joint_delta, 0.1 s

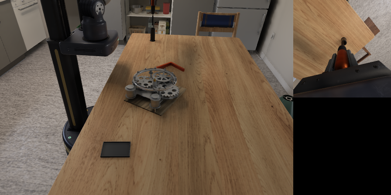R joints -62 61 34 0 86 2, 358 563 1069, -1 -2 -100, -86 50 0, 33. Torso joints 594. Base. Camera 514 -1245 1439, -9 81 -57, 99 12 1

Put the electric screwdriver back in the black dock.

R493544460501493506467 B500500500
